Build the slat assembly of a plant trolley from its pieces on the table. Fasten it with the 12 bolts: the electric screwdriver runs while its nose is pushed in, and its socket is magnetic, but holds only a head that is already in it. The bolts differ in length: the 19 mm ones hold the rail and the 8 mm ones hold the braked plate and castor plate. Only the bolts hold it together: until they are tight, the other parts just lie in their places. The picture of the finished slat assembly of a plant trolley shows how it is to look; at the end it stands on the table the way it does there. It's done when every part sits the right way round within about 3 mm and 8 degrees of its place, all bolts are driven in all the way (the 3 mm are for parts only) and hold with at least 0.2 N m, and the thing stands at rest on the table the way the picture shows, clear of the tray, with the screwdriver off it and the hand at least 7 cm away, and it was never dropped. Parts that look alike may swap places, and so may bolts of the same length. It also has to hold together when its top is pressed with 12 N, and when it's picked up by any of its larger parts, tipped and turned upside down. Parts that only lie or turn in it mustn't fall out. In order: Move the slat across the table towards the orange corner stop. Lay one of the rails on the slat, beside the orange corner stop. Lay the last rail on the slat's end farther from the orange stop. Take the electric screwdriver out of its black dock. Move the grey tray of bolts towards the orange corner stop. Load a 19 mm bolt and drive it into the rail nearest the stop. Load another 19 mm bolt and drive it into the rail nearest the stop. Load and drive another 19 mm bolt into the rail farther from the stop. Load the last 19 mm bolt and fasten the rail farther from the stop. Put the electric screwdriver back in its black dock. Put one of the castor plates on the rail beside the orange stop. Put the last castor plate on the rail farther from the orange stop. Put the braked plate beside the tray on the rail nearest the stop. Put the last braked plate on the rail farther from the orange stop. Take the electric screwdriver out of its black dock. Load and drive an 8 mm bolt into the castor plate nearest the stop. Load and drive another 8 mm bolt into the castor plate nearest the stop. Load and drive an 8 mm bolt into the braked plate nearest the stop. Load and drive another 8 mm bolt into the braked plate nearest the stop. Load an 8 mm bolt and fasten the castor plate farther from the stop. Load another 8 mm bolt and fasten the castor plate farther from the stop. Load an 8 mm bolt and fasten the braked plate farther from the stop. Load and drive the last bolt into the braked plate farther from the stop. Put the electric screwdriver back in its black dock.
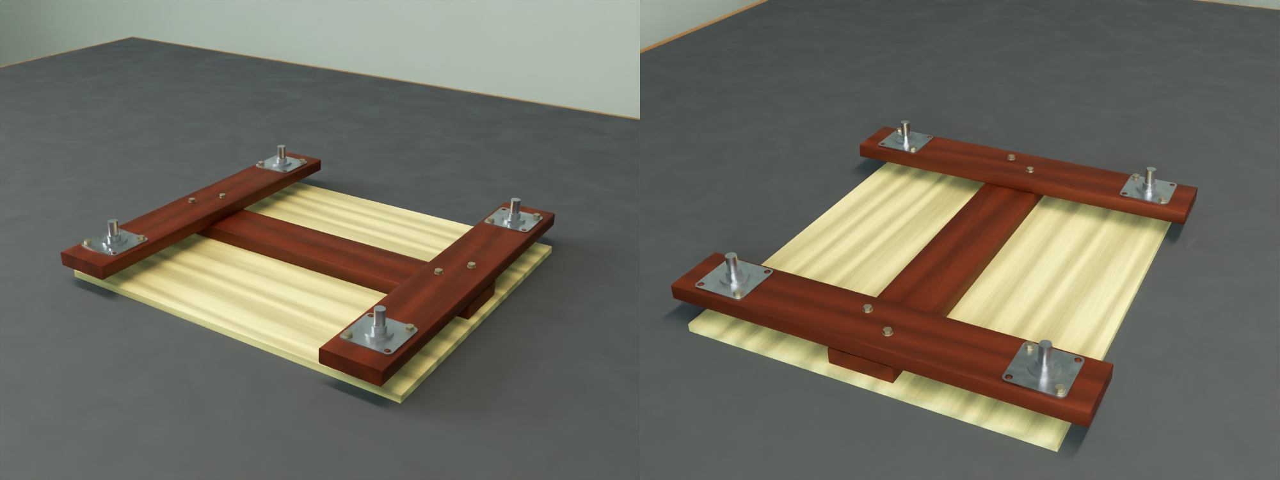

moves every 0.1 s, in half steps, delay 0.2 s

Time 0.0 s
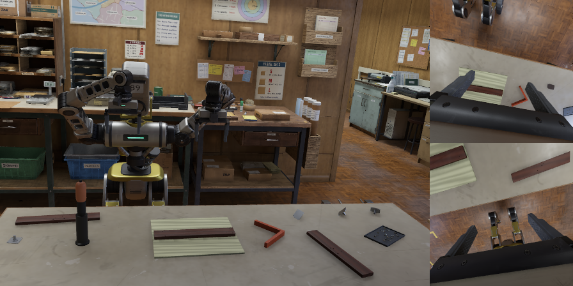C516 R415607640500600500401500484110e354585661 L503613653500600500599500516110e516578721

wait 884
R500502500 L500502500
Re493492495 Le506490502
Re488486492 Le509482504
Re488482492 Le511480502
Re488484492 Le511482502
Re490482490 Le511478502
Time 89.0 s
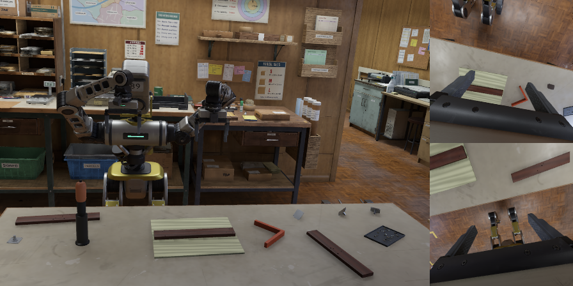C516 R415606640500600500401500484110e353583661 L503613653500600500599500516110e517576721

Re488480489 Le512476503
Re487478491 Le512474503
Re487476491 Le513472502
Re488474489 Le513470502
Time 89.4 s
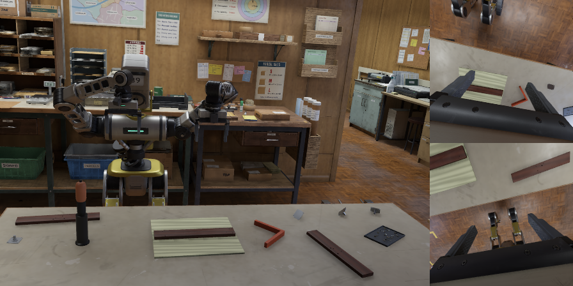C516 R415607640500600500401500484110e351579659 L503613653500600500599500516110e519571722

Re488474489 Le512468501
Re488474489 Le512468501
Re490474490 Le512468501
Re490474490 Le511468498
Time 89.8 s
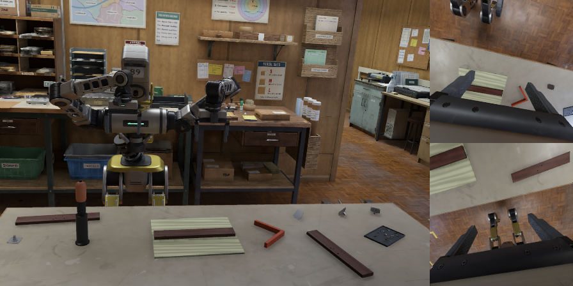C516 R415607640500600500401500484110e348574657 L503613653500600500599500516110e522565722

Re491476492 Le509470497
Re493476493 Le508472498
Re493478493 Le508474498
Re495480494 Le507474497
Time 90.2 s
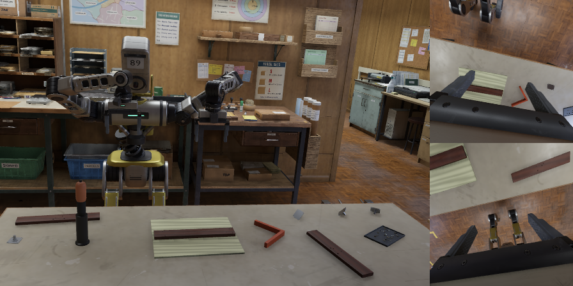C516 R415607640500600500401500484110e346568655 L503613653500600500599500516110e524558722

Re495480494 Le505476496
L500498500
R500498500e498486496 Le504484498
hold
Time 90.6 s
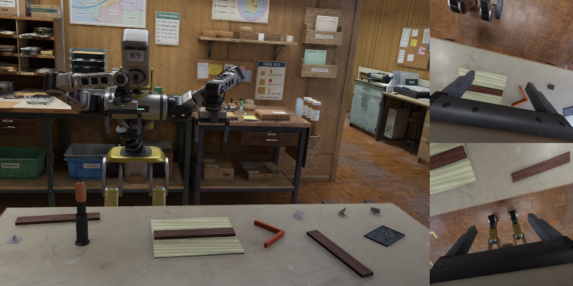C516 R415607640500600500401500484110e345564653 L503613653500600500599500516110e525553721

Le504486498
hold
hold
hold
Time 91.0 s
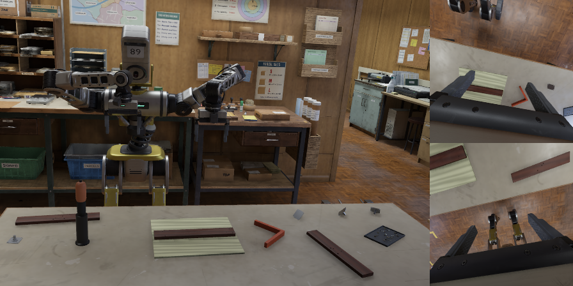C516 R415607640500600500401500484110e344561653 L503613653500600500599500516110e526550721

hold
hold
hold
hold
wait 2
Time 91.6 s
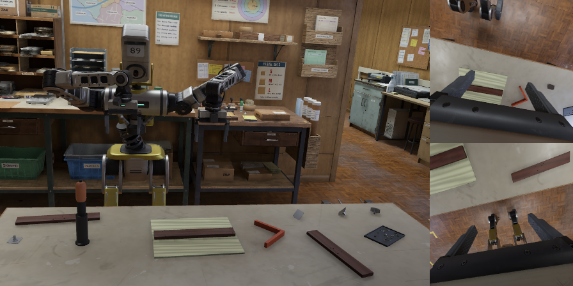C516 R415607640500600500401500484110e344561652 L503613653500600500599500516110e526550720

hold
L501500498500502500500
L504500498498506496500
L508502498495510494500
L514502497494516491500
L519502496491522489500e502496511
L521502495489530485500
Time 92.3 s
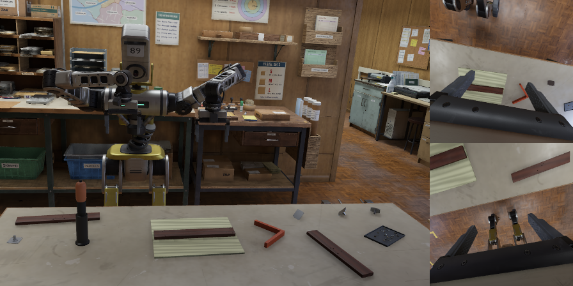C516 R415607640500600500401500484110e344561652 L504613653503600497599497511110e527550721

L522500493488536482500
L526500491489542478500e500498517
L526498486486548474500
L525494485485554468500e503498524
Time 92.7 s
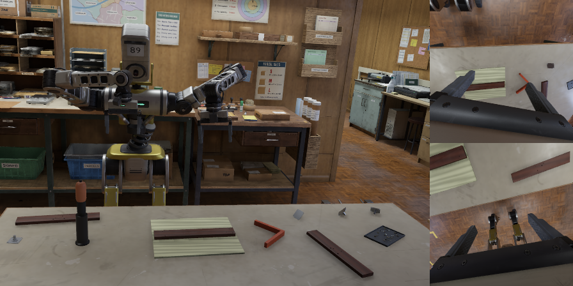C516 R415607640500600500401500484110e344561652 L509614651513598488598486488110e528550724

L523492484485558465500
L520488482485564461500e504500529
L514482480486570457500
L504476476485574451500e505504532
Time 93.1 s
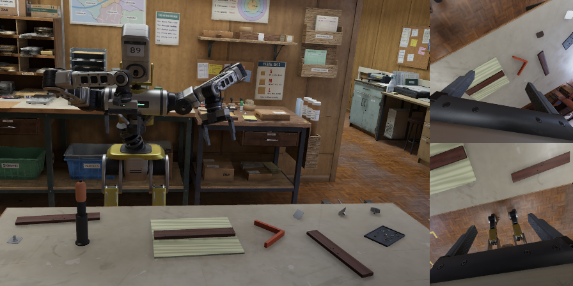C516 R415607640500600500401500484110e344561652 L514612648527591469579461453110e528550729

L496470473484576448500
L486464471482578444500e508510534
L477458470479578442500
L467450467473574443500e511522537
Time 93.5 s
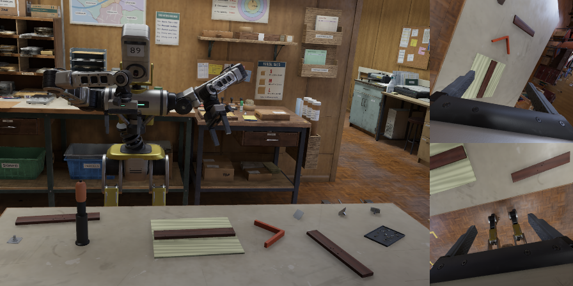C516 R415607640500600500401500484110e344561652 L514607642532575442525434429110e530551736

L459442467468572444500
L454432468462568445500e515536535
L450428473457564449500e517540531
L446426480454562454500
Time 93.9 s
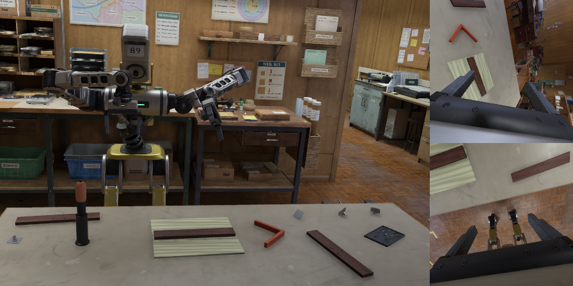C516 R415607640500600500401500484110e344561652 L506596636518547414458425450110e532556743

L443430488453560456500e521562522
L445438496452558457500
L442454507454558457500
L438472516457558456500
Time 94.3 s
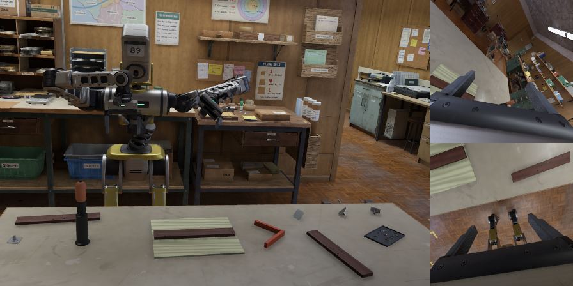C516 R415607640500600500401500484110e344561652 L495580632486514402421438503110e536566749

L435496524462556452500
L435520528464554449500e512564479
L434544533468554447500
L436566534473554443500
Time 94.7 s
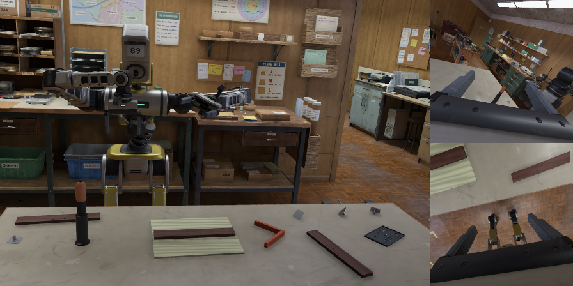C516 R415607640500600500401500484110e344561652 L482576636448497415418476551110e539580749

L441584533478554439500e504554459
Re500500500 L451598532484552438500e502546455
L461608532486550435500
L471618531488552429500e497536444
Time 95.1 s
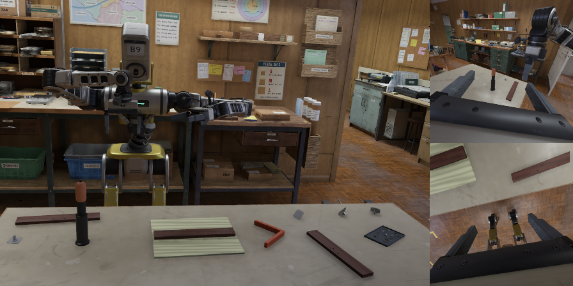C516 R415606640500600500401500484110e344560652 L469591643420512441444518580110e541593742

L489616524493548432500
L505612521495544436500e493518447
L519604515497540437500
L529592510498536438500
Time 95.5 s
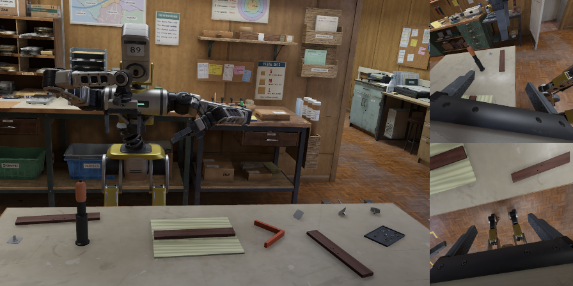C516 R415606640500600500401500484110e344560652 L464615648418548469490542590110e540601731

L537582506500532440500e489504449
L545570502502528441500
L550556498504526445500
L551542496505522450500e488494458
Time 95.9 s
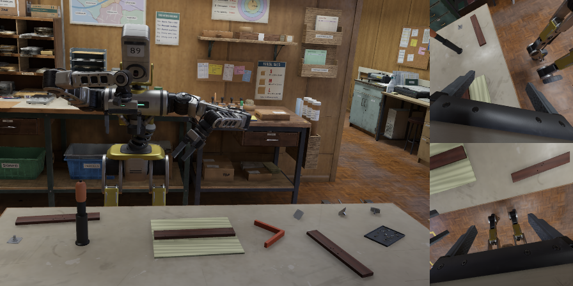C516 R415607640500600500401500484110e344561652 L471635650442580487533538587110e538603720

L551532493503518453500
L549522492502514458500
L543514493503512463500
L536506493504510469500
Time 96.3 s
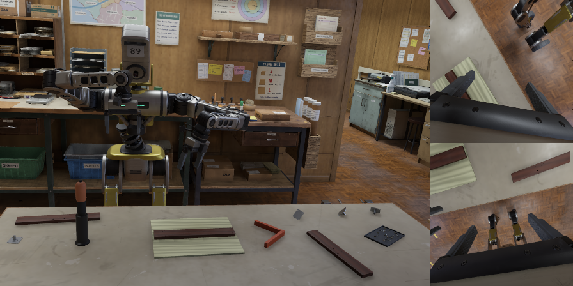C516 R415607640500600500401500484110e344561653 L481643649473596496557519580110e536602711

L529502493504508473500
L523500494502506479500
L517500497500502486500
L508500498500500493500
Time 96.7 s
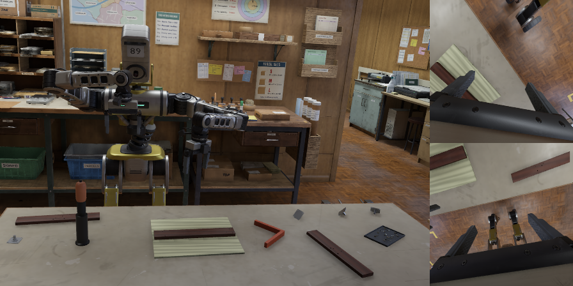C516 R415607640500600500401500484110e344561653 L489644648495600500565504576110e534602706

L503500499
hold
hold
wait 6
R502500501
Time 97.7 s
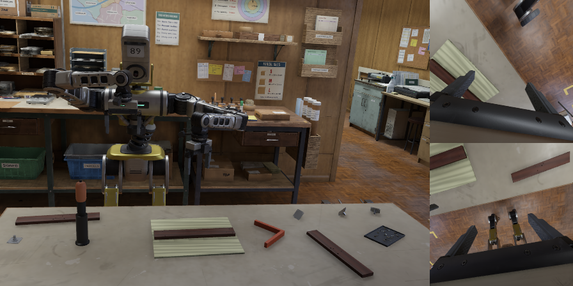C516 R415607640500600500401500484110e344561653 L491644647500600500565500576110e533601705

R504502505502504497500
R508502510507508493500
R510504517512512489500e491500499
R516504523519518486500
R523504530524524483500e487504501
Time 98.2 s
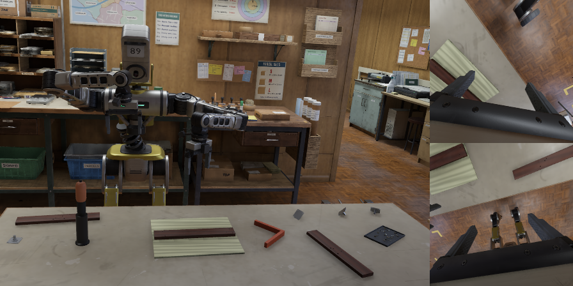C516 R416607641504600504401504488110e344562652 L491644647500600500565500576110e533601705

R530500535529530479500
R532494539535536478500e480508501
R535488541542542478500
R541478543550548476500e474512502
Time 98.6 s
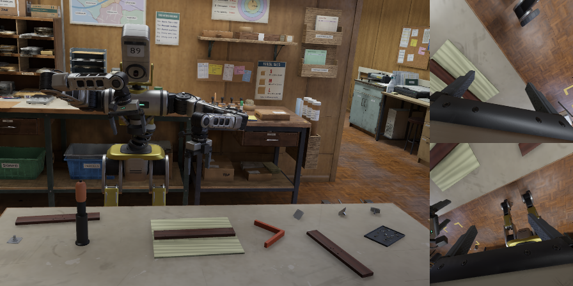C516 R421607648519596520402518509110e341563652 L491645647500600500565500576110e533601705

R545468538557554476500e472512502
R545454530565560476500e471514504
R545444519572564479500
R543436505583566481500e467522506
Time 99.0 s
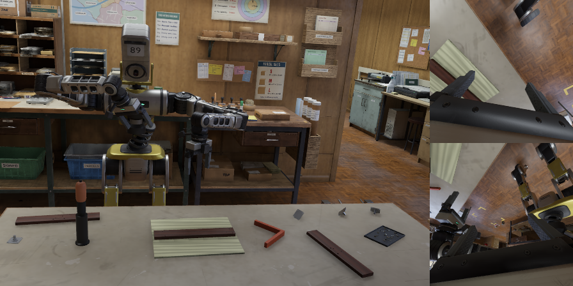C516 R430602656546578541417521552110e336565653 L491644647500600500565500576110e533601705

R541426487592570483500
R534422465599572486500e463520508
R523424441609570490500
R510434417616570490500e463522511
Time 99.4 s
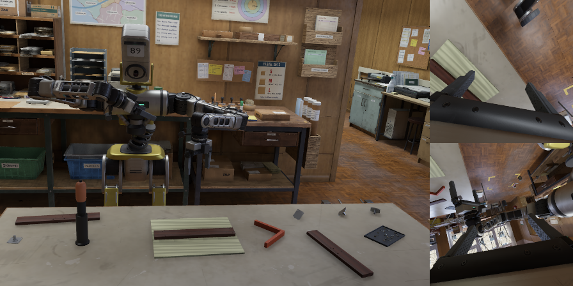C516 R439587656579540547456483588110e329570654 L491644647500600500565500576110e533601705

R494448395623570490500
R479468379629568489500e462522517
R462494368634564488500
R447522362638564485500
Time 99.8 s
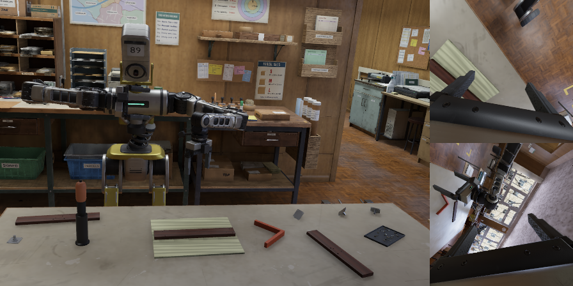C516 R440574637598503517493416554110e321574656 L491645647500600500565500576110e533601705

R430552368639564484500
R417580383639562481500
R410606405638562478500
R404626432636562479500
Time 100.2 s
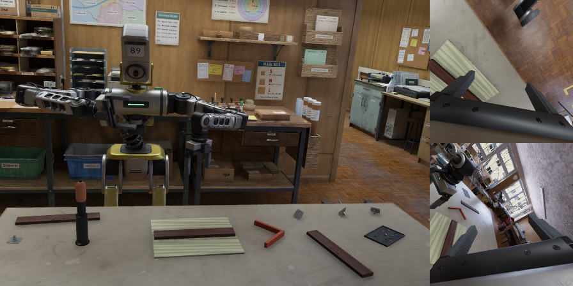C516 R427581609595500468486410458110e313578660 L491644647500600500565500576110e533601705

R402638460630562480500e469522525
R409640484611560493500
R420640501589552512500
R424626516571544524500
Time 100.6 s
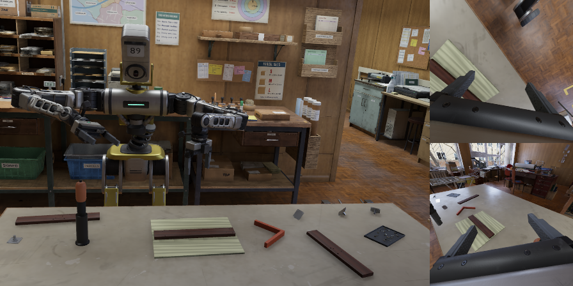C516 R407609596575534443445484418110e306582666 L491645647500600500565500576110e533601705

R423616527563540528500
R422604539559536528500
R426590549554534527500e502492497
R428574555549532528500
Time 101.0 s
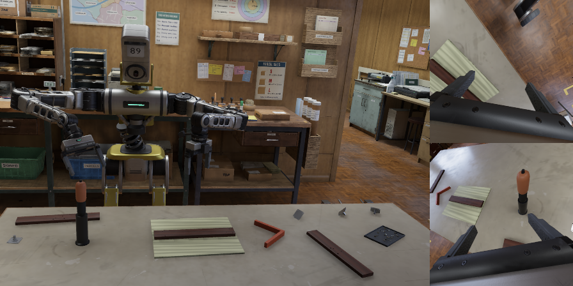C516 R390635600548573451421512440110e305584667 L491644647500600500565500576110e533601705

R434560557544528528500
R439552558541526525500
R447536553536522522500
R453526551533518520500
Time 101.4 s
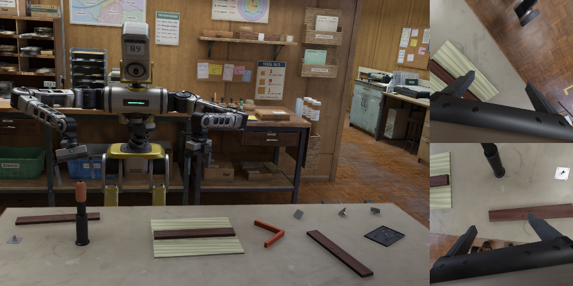C516 R376651612522594473407512465110e305584667 L491645647500600500565500576110e533600705

R460518545526516518500
R467514538520514516500
R475508529517510511500
R483506522513506509500
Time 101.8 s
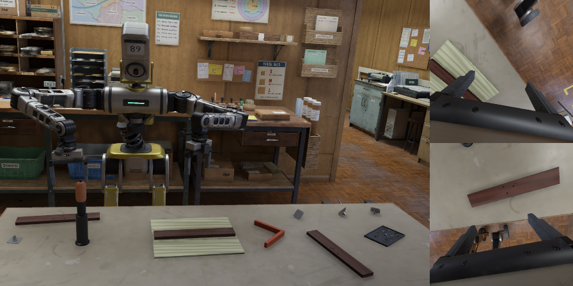C516 R366656623506600492402504480110e305584667 L491644647500600500565500576110e533600705

R489504512508504506500
R497502505
hold
hold
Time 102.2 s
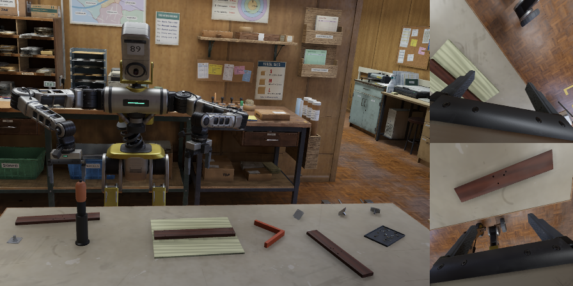C516 R363657627501600500401501484110e305584666 L491644647500600500565500576110e533600705

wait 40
R497500501 L498500499 B507500496
R491500503500502500500 L495500494500502500500 B522500489
R482502505500504500500 L487502484500506500500 B537499481
R479504505502506501500 L483504479500506500500 B547499476
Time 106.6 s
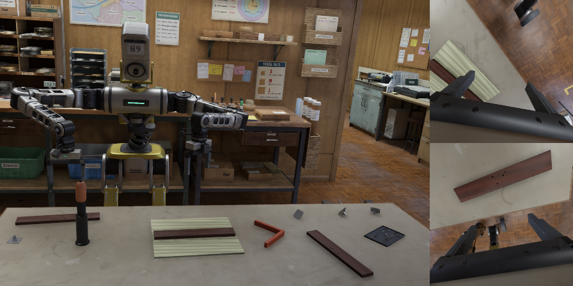C516 R362657626501600500401500485110e305584666 L490644645500600499566501575110e533600704

R483502508 L483500486501504498500 B548499476
R492500504500502500500 B540499480
R503498499500500500500 L503500502500500500500 B525500487
R512498496500496500500 L513498513499498502500
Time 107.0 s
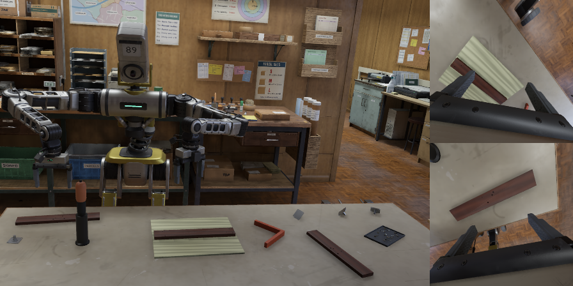C516 R353657612500600500400500495110e300584658 L482645618500600500573500568110e530600674

R522496493500494500500 L519498518499496502500
R520498492 L519498515500494500500
R510500492500498500500 L510500507
R505502496
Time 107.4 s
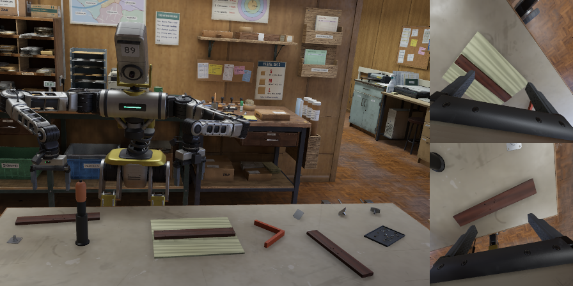C516 R355657607500600500400500494110e301584652 L484644615500600500573500569110e531600667

hold
R500500500
L500500500
hold
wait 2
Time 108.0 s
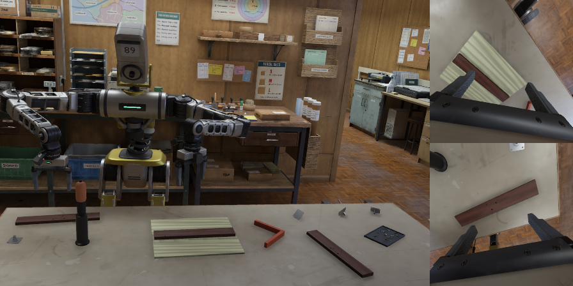C516 R355657606500600500400500493110e302584651 L485644615500600500572500569110e532600669

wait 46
L501502498500498500500
L503508492500492500500
L505518482500482500494
L506534466500468500500
L509548451500454500489
L515558440500442500500
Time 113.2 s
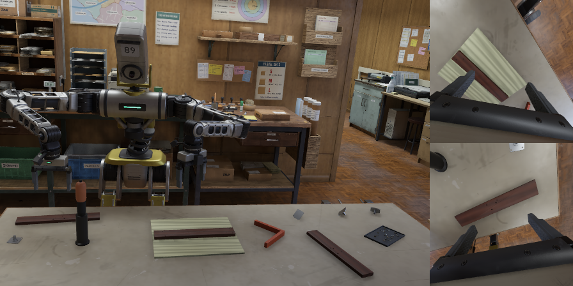C516 R355657606500600500400500493110e302584651 L486646614500600500567500574108e532601668

L516564434500436500493
L516568434498434499500
L516566438498434499496
L514556447498442499500
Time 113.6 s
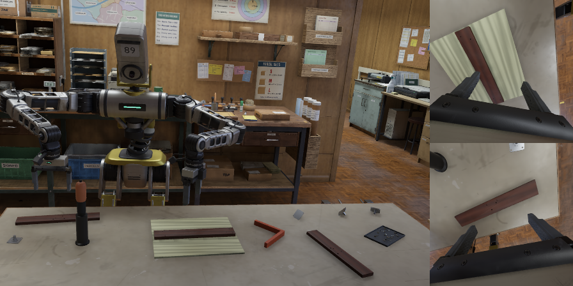C516 R355657606500600500400500493110e302584651 L488658601499600501533499594090e526605662

L510544456498452499500
L508530467497466501500
L507518478497480501500
hold
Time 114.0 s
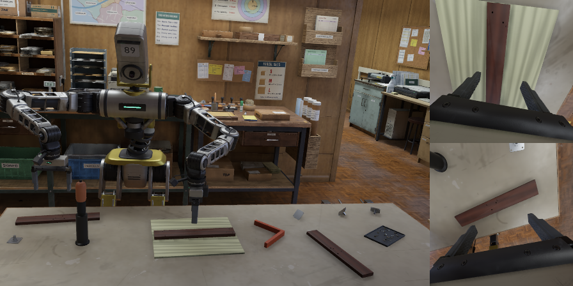C516 R355657606500600500400500493110e302584651 L491670590500600501491499600086e519611656

L501502498500498500503
L500500500
L500500500500500500495
hold
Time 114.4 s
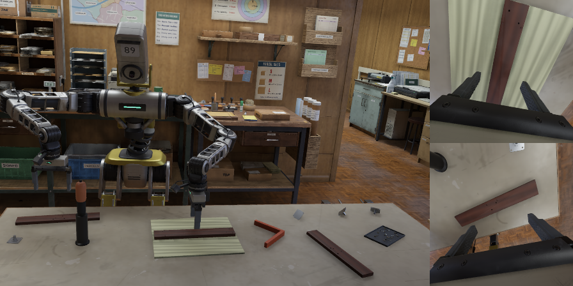C516 R355657606500600500400500493110e302584651 L492673587499600500481500598089e517611655

hold
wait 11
L500504500
L501508498
L501518498
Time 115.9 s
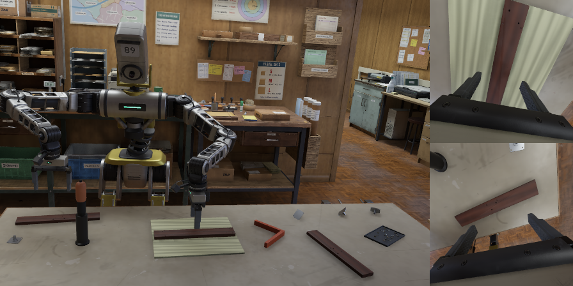C516 R355657606500600500400500493110e302584651 L492673587499600500481500598084e517611655

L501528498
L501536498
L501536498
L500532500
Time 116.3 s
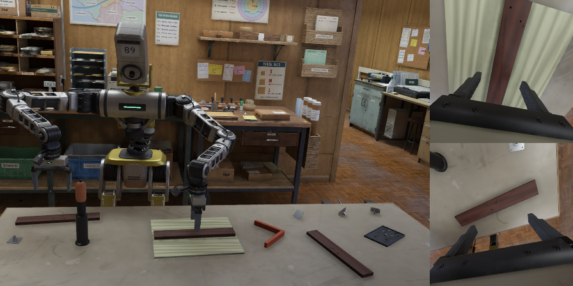C516 R355657606500600500400500493110e302584651 L492676587499600500481500598084e516613655

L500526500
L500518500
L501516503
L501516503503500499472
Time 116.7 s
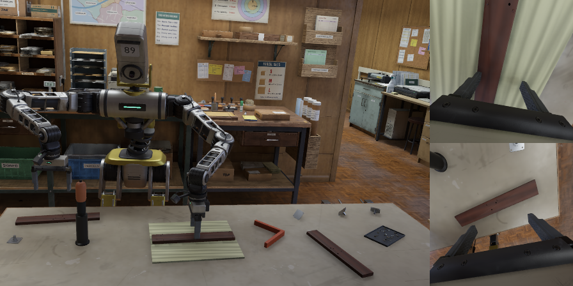C516 R355657607500600500400500493110e302584651 L492682586499600500481500598083e515615654

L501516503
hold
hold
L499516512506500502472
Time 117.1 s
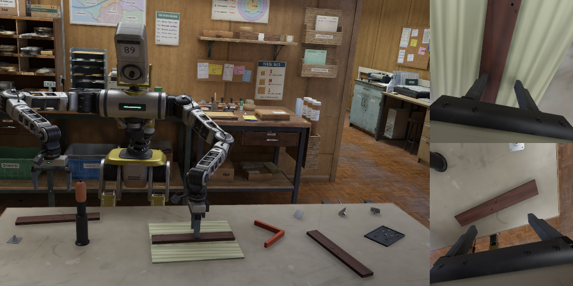C516 R355657606500600500400500493110e302584651 L493683585500600498481502598056e515615654

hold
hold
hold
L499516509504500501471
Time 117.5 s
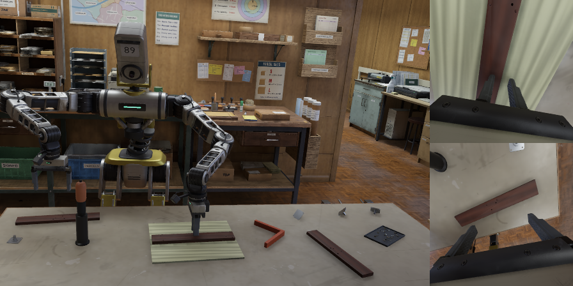C516 R355657607500600500400500493110e302584651 L493682585500600498481502598029e515615654

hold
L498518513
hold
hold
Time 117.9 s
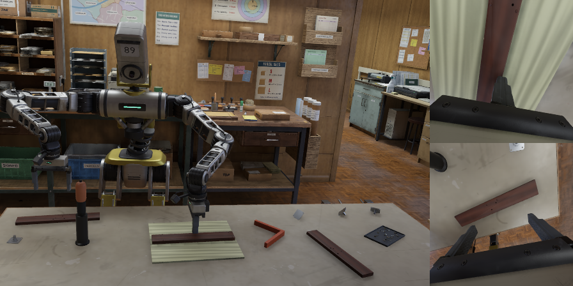C516 R355657607500600500400500493110e302584651 L493682585500600498481502598000e515615654

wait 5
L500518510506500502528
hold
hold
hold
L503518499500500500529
